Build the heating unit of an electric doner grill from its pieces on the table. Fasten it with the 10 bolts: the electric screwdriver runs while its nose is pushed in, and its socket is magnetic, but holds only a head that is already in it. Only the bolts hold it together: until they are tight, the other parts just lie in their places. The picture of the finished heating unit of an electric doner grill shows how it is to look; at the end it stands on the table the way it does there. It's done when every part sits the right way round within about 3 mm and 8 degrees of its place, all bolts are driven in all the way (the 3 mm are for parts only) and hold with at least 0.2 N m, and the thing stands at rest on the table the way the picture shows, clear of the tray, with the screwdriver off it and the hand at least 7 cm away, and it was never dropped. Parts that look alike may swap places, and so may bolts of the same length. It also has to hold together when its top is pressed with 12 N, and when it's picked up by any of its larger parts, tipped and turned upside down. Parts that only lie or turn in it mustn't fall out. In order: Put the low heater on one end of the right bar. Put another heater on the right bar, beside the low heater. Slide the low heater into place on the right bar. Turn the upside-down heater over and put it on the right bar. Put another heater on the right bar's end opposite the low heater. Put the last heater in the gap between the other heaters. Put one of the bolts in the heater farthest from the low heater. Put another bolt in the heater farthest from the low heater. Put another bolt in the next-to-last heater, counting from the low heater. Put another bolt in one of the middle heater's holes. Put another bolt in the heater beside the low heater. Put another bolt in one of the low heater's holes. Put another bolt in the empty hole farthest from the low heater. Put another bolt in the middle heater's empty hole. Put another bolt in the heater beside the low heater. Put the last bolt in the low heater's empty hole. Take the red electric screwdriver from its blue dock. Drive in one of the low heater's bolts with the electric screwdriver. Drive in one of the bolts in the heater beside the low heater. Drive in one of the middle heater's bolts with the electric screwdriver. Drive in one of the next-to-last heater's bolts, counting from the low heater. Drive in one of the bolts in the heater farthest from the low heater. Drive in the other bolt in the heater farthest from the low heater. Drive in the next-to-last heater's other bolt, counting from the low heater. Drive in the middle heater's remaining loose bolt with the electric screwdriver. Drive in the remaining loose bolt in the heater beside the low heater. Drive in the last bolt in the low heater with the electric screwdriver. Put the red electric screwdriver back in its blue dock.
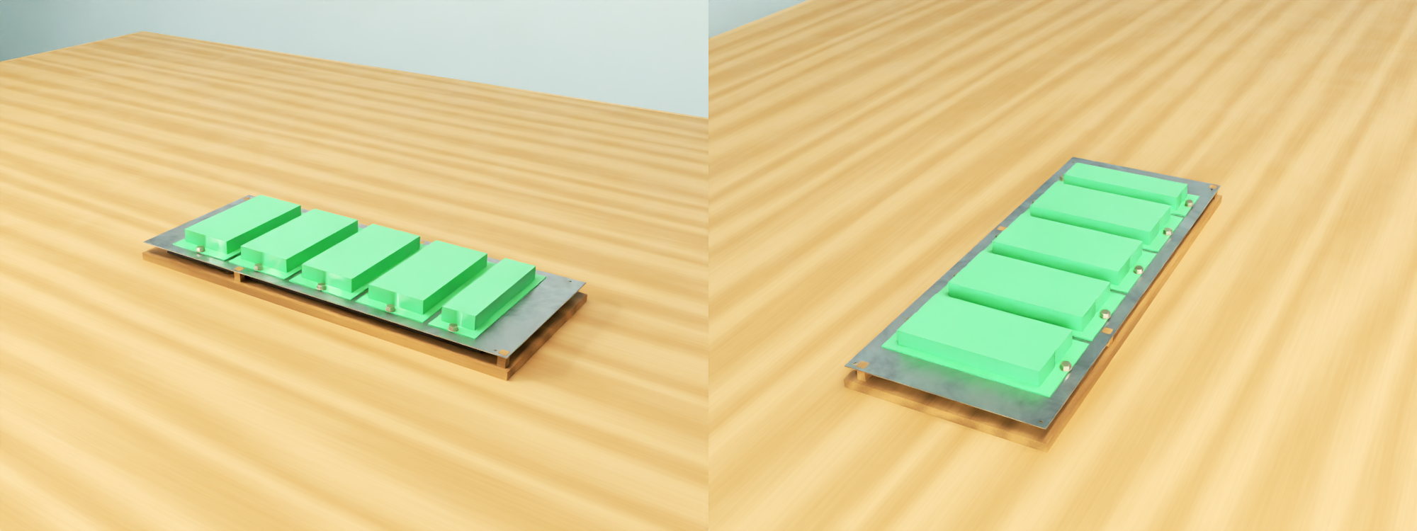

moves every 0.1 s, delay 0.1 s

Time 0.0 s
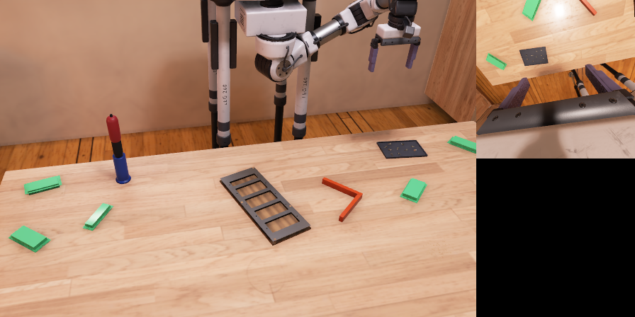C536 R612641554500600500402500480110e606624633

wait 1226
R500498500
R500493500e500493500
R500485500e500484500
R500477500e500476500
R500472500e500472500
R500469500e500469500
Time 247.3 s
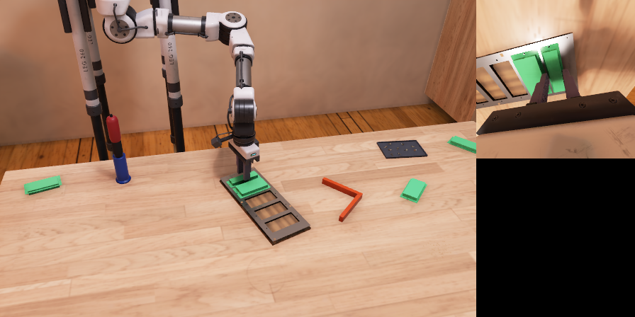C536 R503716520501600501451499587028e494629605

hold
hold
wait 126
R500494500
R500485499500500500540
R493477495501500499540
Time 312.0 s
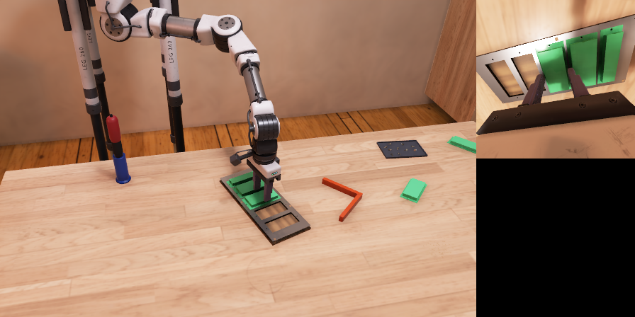C536 R516716497499600500451499587047e491623577

hold
R500500500
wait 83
R500496500
R500487500
R501480500
R501479500
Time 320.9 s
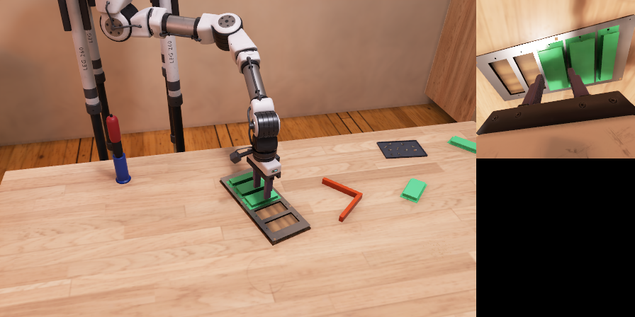C536 R516711497499600500451499587047e491621578

R500484500
hold
R500498500
hold
hold
hold
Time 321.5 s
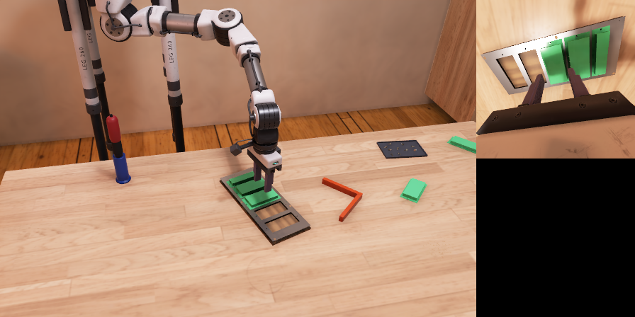C536 R516707498499600500451499587047e491619579

hold
B500502500
B500505500
R500500500 B501508500
B501511500
B502514500
B502518500
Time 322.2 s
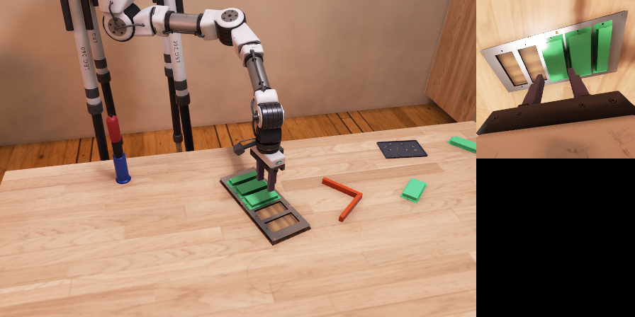C536 R520707498499600500451499587047e496619579

B502521500
B502524500
B502527500
B503529500
B503532500
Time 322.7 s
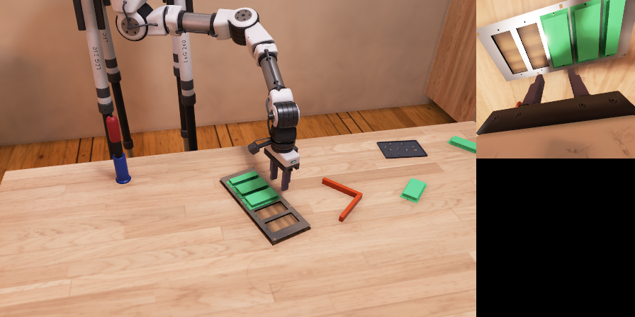C536 R531707499499600500451499587047e508619581

B504534500
B504537500
B504539500
B503541500
B504542500
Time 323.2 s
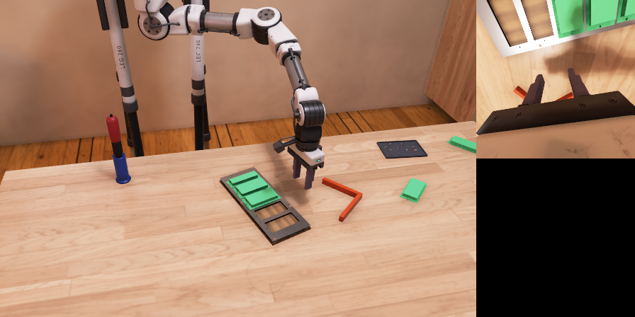C536 R550707501499600500451499587047e527619583

B504544500
B505545500
B504547500
B505547500
B504548500
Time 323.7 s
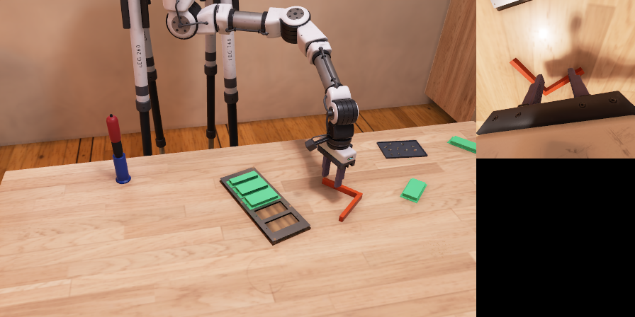C536 R573707504499600500451499587047e550619586

B505548500
B505549500
B505549500
B504549500
B504548500
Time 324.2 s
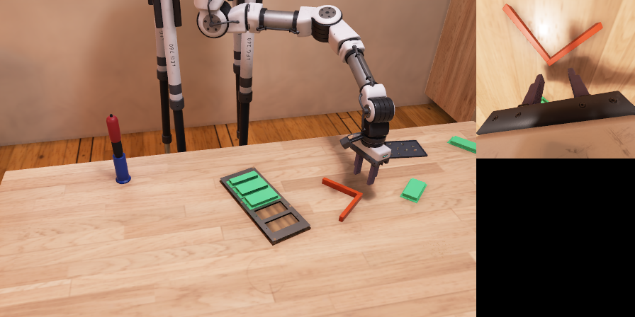C536 R597707507499600500451499587047e575619588

B505548500
B505547500
B505545500
B504544500
B504542500
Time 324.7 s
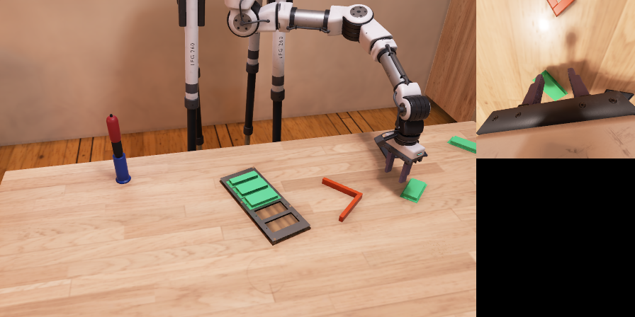C536 R621707509499600500451499587047e598619591

B504541500
B504539500
B503537500
B503535500
B503532500
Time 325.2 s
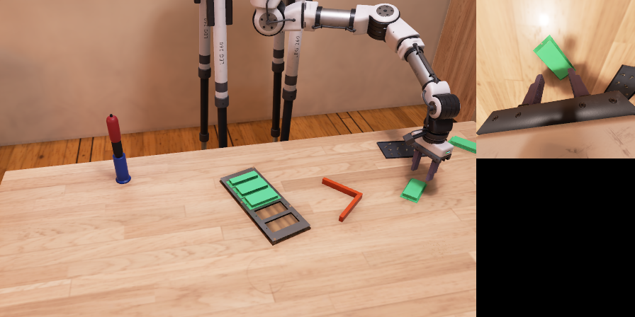C536 R641707512499600500451499587047e618619593

B503529500
B503526500
B502524500
B502521500
B502518500
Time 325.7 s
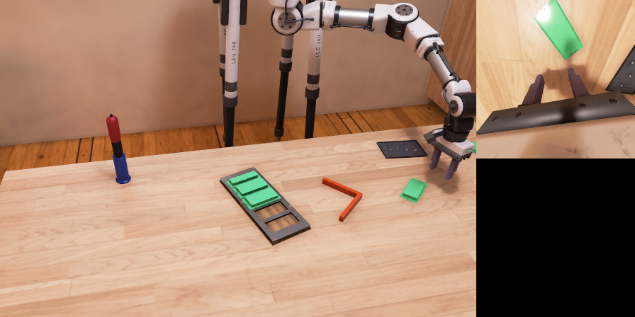C536 R655707513499600500451499587047e631619595

B502515500
B501512500
B500508500
B500505500
hold
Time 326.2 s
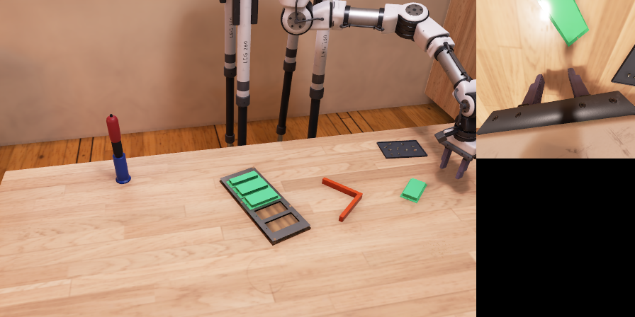C536 R661707514499600500451499587047e636619595

hold
hold
hold
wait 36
R500500500500500500523
R498494500500499500500
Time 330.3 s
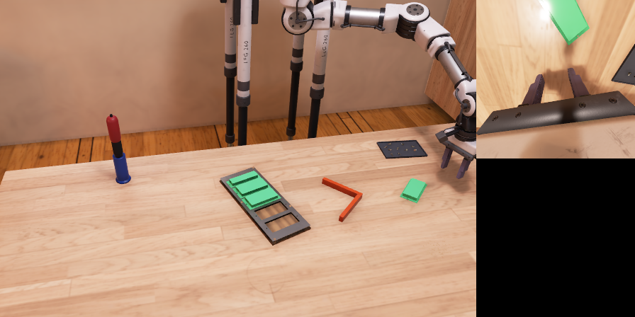C536 R661707514499600500451499587047e636619595

R495487499500497500500
R484488498500492500500
R469496496500485500500e499488500
R456504494500480500500
R451506493501477499500
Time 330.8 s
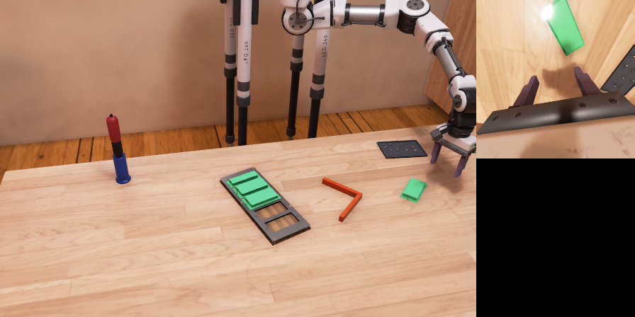C536 R650704512499600500435500576070e636614596

R455510494501479500500
R465516495500483500500e498500490
R479520497500489500500
R491520498
R498515499500498500500
